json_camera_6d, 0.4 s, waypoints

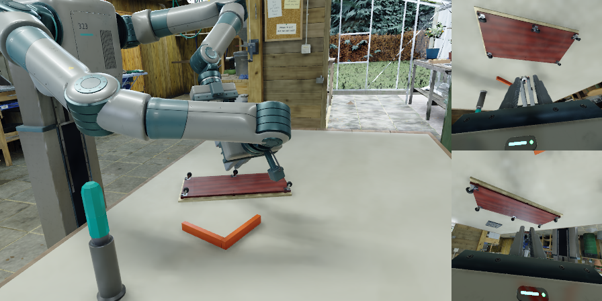R 17 36 830, -27 33 90, -93 17 -33, 14. L 0 -28 883, 24 93 -26, 93 -15 32, 35. Base. Camera 1156, -5 -95 -30
{"right": {"position": [0.017, 0.036, 0.830], "rotation": [0.262, 0.928, -0.264, -0.928, 0.166, -0.335], "gripper": 0.014}, "left": {"position": [0.000, -0.028, 0.883], "rotation": [-0.262, 0.323, 0.909, 0.934, -0.154, 0.324], "gripper": 0.035}, "base": [0.000, 0.000, 0.000]}

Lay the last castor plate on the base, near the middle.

{"right": {"position": [0.017, 0.036, 0.865], "rotation": [0.246, 0.933, -0.263, -0.933, 0.154, -0.326], "gripper": 0.000}, "left": {"position": [0.003, -0.019, 0.881], "rotation": [-0.262, 0.325, 0.909, 0.933, -0.155, 0.324], "gripper": 0.035}, "base": [0.000, 0.000, 0.000]}
